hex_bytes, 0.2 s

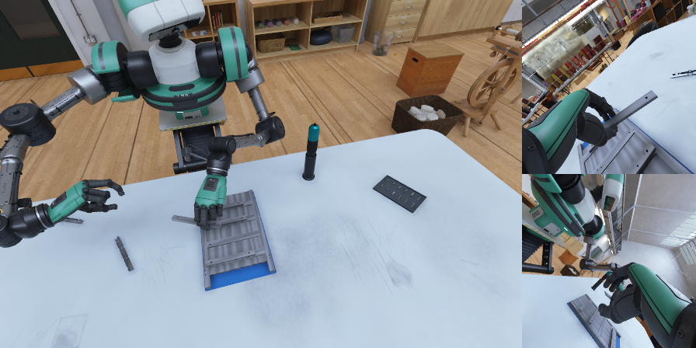R -424 503 423, 63 69 36, 48 -71 52, 31, tips 15 24 125, 24 70 125, 7 70 126, -10 40 66, -22 39 60. L -185 584 397, -11 95 -28, 16 29 94, 11, tips 16 -34 123, 23 -60 125, 6 -60 125, -10 -44 55, -22 -42 51. Base. Camera 694, -4 71 70, 100 5 0

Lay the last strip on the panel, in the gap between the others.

7FC8037F9800800800ADC8008008008008008008008008008008008008008008006EC83B83A70C7A469AFFF800800800800800800800800800800800800800800800800800800
